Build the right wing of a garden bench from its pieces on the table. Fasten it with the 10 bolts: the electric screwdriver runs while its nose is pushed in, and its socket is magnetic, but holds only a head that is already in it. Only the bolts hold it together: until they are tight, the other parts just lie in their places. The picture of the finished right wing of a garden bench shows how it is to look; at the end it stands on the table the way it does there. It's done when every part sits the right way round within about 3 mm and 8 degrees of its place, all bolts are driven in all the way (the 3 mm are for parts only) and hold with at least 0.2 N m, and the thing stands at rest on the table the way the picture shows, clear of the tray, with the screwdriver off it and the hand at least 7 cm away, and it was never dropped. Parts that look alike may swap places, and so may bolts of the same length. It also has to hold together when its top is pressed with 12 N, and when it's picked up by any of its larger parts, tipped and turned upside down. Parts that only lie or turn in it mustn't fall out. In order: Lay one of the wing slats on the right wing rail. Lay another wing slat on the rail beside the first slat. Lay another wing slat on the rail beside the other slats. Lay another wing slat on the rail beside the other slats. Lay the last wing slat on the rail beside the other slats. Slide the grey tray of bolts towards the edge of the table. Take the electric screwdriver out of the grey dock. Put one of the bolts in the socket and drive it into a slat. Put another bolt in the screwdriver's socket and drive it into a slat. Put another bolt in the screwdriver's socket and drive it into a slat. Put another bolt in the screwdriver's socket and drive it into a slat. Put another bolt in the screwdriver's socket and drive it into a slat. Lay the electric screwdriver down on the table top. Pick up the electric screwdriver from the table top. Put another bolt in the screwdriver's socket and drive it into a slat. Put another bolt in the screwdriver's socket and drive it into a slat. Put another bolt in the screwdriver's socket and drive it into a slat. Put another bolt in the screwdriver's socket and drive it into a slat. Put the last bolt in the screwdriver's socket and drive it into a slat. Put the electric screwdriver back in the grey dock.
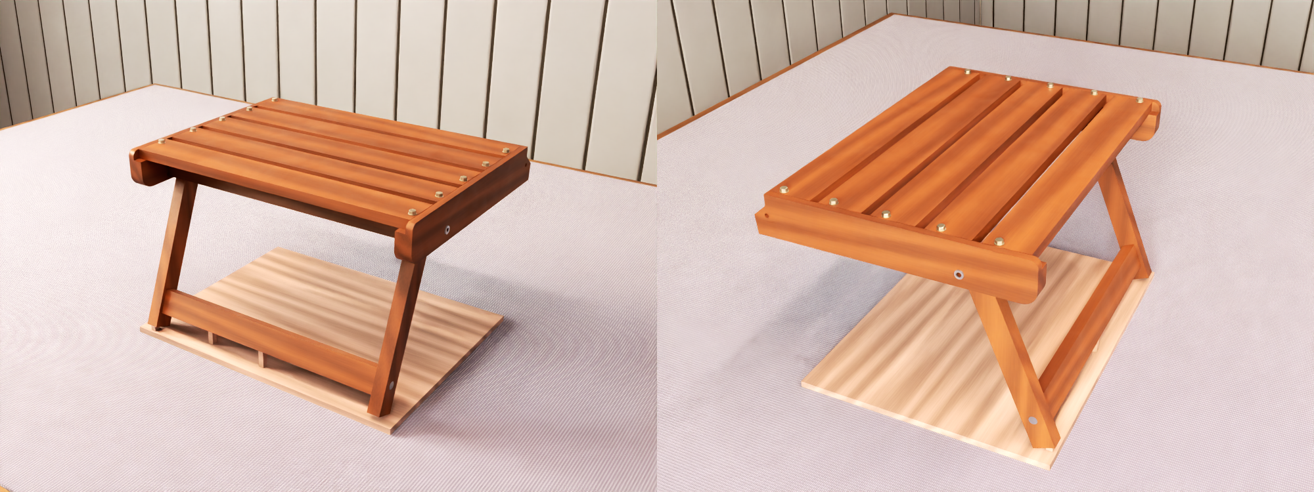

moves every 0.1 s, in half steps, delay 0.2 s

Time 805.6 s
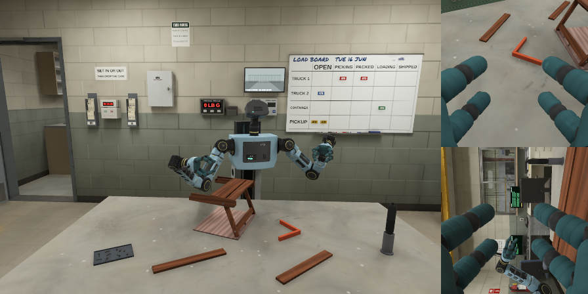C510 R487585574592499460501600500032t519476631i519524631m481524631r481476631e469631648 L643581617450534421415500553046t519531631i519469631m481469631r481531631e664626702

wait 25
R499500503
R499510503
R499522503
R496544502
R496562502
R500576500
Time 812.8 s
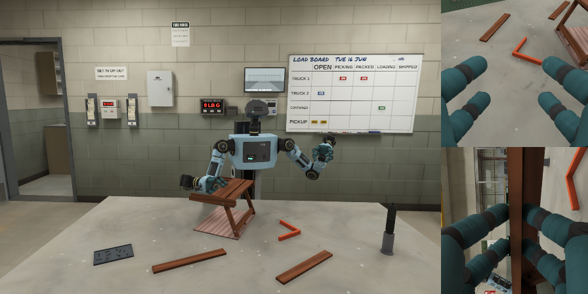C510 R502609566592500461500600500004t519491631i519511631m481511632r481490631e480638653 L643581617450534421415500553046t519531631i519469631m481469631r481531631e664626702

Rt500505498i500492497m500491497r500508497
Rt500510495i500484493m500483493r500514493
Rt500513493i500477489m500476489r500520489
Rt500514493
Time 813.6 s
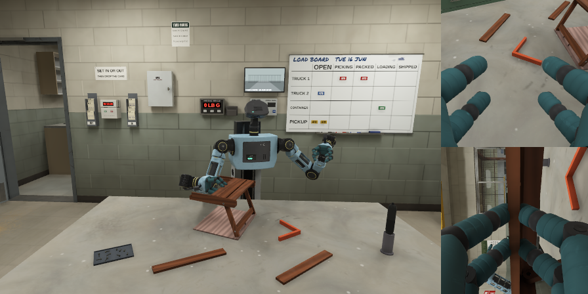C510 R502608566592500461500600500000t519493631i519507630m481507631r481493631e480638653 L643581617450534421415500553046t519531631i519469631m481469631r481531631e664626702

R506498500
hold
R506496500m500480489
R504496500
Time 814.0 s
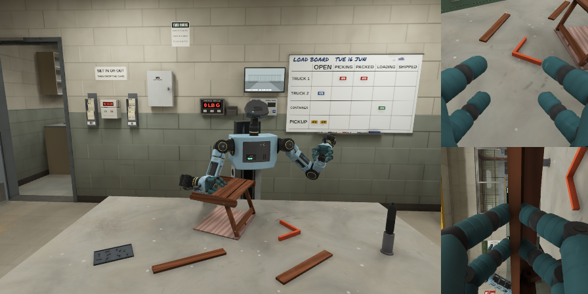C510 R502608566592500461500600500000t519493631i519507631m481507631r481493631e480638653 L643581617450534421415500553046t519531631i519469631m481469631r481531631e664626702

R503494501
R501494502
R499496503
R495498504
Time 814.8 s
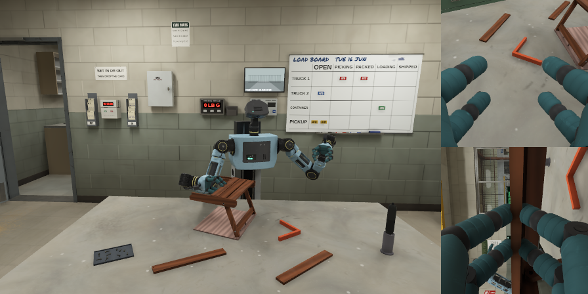C510 R501608567592500461500600500000t519495630i519508631m481508631r481494630e480638653 L643581617450534421415500553046t519531631i519469631m481469631r481531631e664626702

R499502503
R499502503
R499504503
R501504502
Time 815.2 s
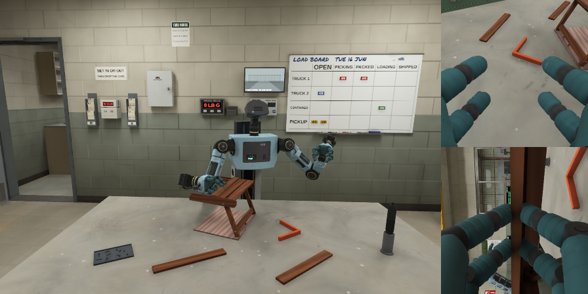C510 R501608567592500461500600500000t519495630i519508631m481508631r481495630e480638653 L643581617450534421415500553046t519531631i519469631m481469631r481531631e664626702

R501504502
hold
hold
hold
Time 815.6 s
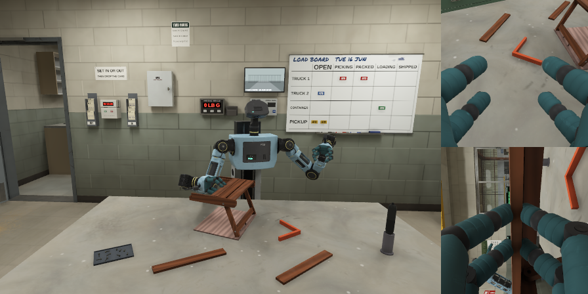C510 R501609567592500461500600500000t519495630i519508631m481508631r481495630e480638653 L643581617450534421415500553046t519531631i519469631m481469631r481531631e664626702

hold
hold
R501500502
hold
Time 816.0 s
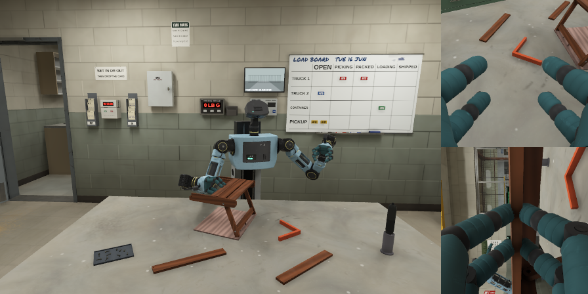C510 R501609567592500461500600500000t519495630i519509631m481509632r481495630e480638653 L643581617450534421415500553046t519531631i519469631m481469631r481531631e664626702

Rt500508496i500485493m500485493r500512494
Rt500502499i500496498m500495498r500503499
Rt500496500i500503500m500503500r500496500
Rt500487501i500512500m500511500r500487501
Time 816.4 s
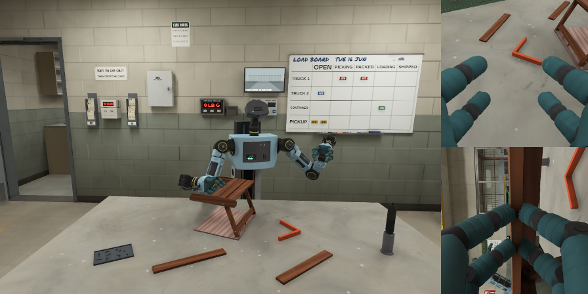C510 R500609567592500461500600500000t519494630i519509631m481509632r481494630e480638654 L643581617450534421415500553046t519531631i519469631m481469631r481531631e664626702

Rt500479500i500520499m500519499r500479500
Rt500482500i500516499m500516499
Rt500491500i500508500m500508499r500490500
Rt500499500i500501500r500498500
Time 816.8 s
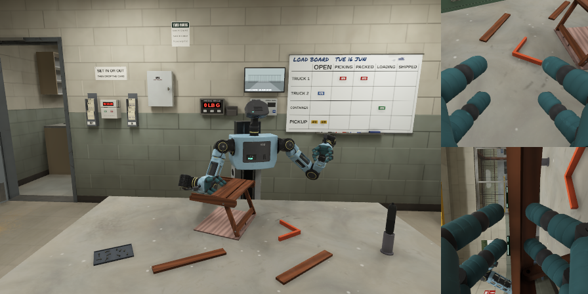C510 R501609567592500461500600500031t519477631i519524631m481523631r481478631e480638653 L643581617450534421415500553046t519531631i519469631m481469631r481531631e664626702

Rm500499500
Ri500498500
Ri500499500
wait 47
R496498502
R493498503
R484498509
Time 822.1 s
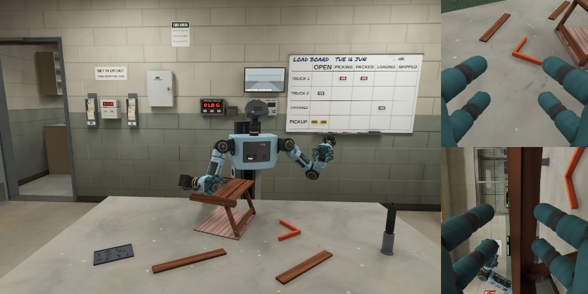C510 R501609567592500461500600500033t519475631i519524631m481524631r481476631e480638653 L643581617450534421415500553046t519531631i519469631m481469631r481531631e664626702

R477498512
R469498515
R464498517t500499500i500502500m500502500r500498500
R458492520
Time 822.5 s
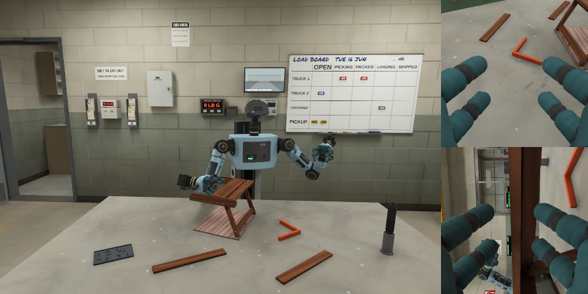C510 R497609568592500461500600500033t519475631i519524631m481524631r481476631e478638654 L643581617450534421415500553046t519531631i519469631m481469631r481531631e664626702

R455484521498500501500t500496500i500505500m500505500r500495500
R452472520496502502500
R450464516493506505500t500495500i500505500m500505500r500495500e480488493
R454462508490510508500
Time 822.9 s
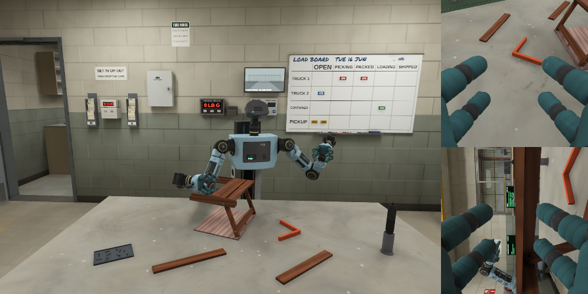C510 R491607571592500460500600500038t519473631i519527631m481527631r481473631e476637655 L643581617450534421415500553046t519531631i519469631m481469631r481531631e664626702

R457462501486516514500
R464468491482522518500
R468476485477526523500
R468482481475528523500
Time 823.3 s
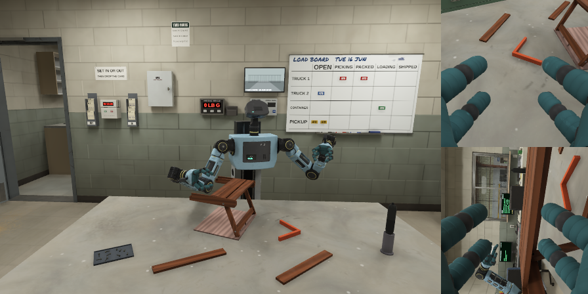C510 R482600572588503452492599492045t519469631i519531631m481531631r481470631e471635654 L643581617450534421415500553046t519531631i519469631m481469631r481531631e664626702

R469482478473528524500
R469482478474530526500
R470484480477530527500
R470484480477528529500
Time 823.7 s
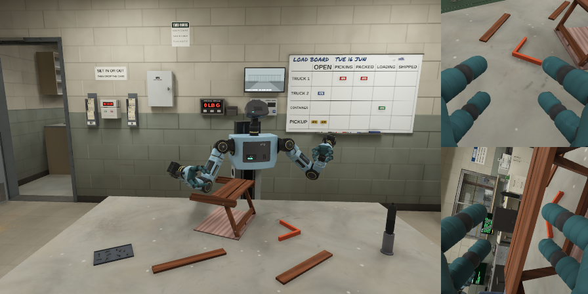C510 R477597568578507438476595480045t519469631i519531631m481531631r481470631e471635655 L643581617450534421415500553046t519531631i519469631m481469631r481531631e664626702

R470486480480528530500
R472484479480528530500
R472484479481528532500
R472484479482526534500
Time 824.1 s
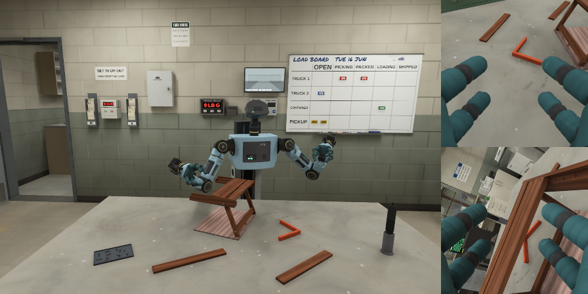C510 R471595563565511425456586475045t519469631i519531631m481531631r481470631e470635656 L643581617450534421415500553046t519531631i519469631m481469631r481531631e664626702

R472484479482526534500
R472484479484526535500
R471484477486526534500
R471484477489526535500
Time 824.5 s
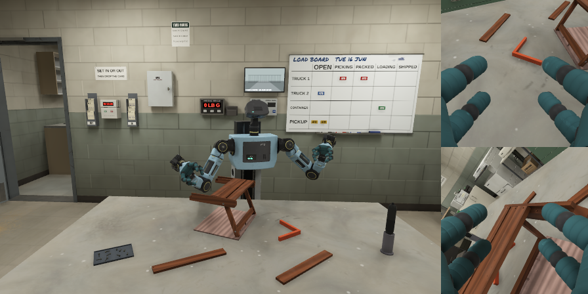C510 R466593559550514415436572475045t519469631i519531631m481531631r481470631e469635656 L643581617450534421415500553046t519531631i519469631m481469631r481531631e664626702

R472484479489526537500
R472484479490526539500
R472486479492526538500
R472486479492526538500
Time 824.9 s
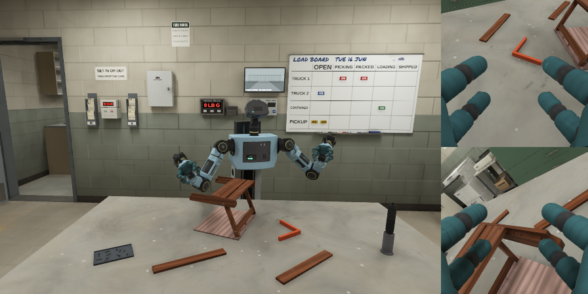C510 R461590555533518407418555482045t519469631i519531631m481531631r481469631e466633656 L643581617450534421415500553046t519531631i519469631m481469631r481531631e664626702

R472484479494526537500
R472484479496524538500
R471484477499524539500
R471484477501524539500
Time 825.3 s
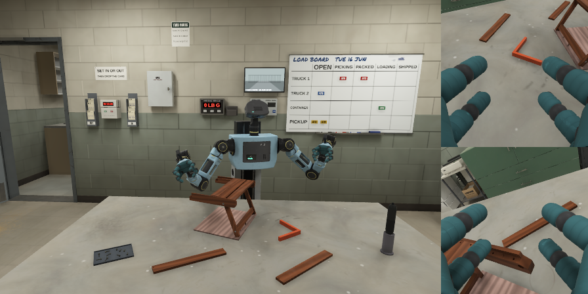C510 R456588551514520403406534493045t519469631i519531631m481531631r481469631e464631656 L643581617450534421415500553046t519531631i519469631m481469631r481531631e664626702

R473484477501524539500
R474486480501522534500
R478486483500520532500
R485490489501514523500
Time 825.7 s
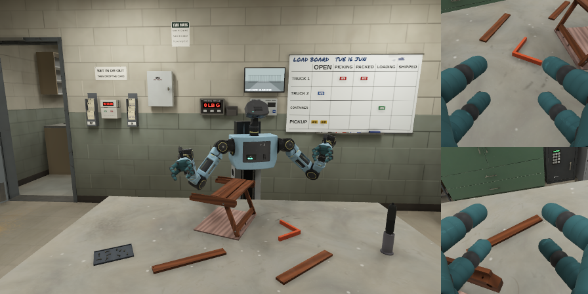C510 R451586546496522403401512507045t519469631i519531631m481531631r481469631e461628653 L643581617450534421415500553046t519531631i519469631m481469631r481531631e664626702

R489492494501510517500
R494496496
hold
hold
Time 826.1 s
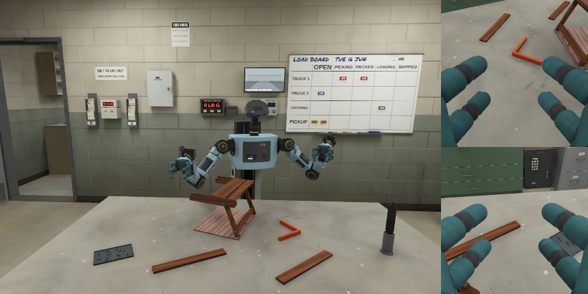C510 R449584544487522403401501514045t519469631i519531631m481531631r481469631e460626652 L643581617450534421415500553046t519531631i519469631m481469631r481531631e664626702

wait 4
B500502499
B501509497
B503519493
B504529489
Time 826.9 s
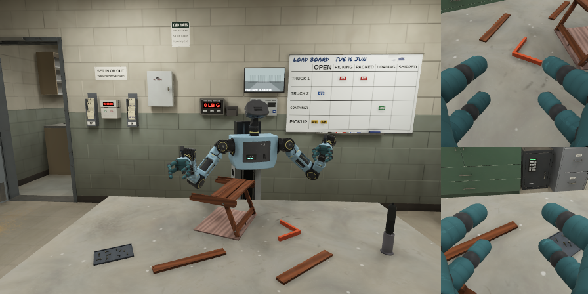C510 R448584544486521403401501514045t519469631i519531631m481531631r481469631e461626652 L643581616450534421416500554046t519531631i519469631m481469631r481531631e666626702

B505538485
B507546482
B508552480
B509558478
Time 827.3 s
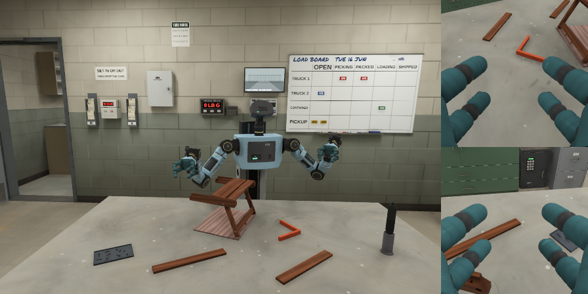C510 R457584550483521404402500518045t519469631i519531631m481531631r481469631e474626657 L654581614447534423418500557046t519531631i519469631m481469631r481531631e681626698

B510563476
B510566474
B510567474
B510566474
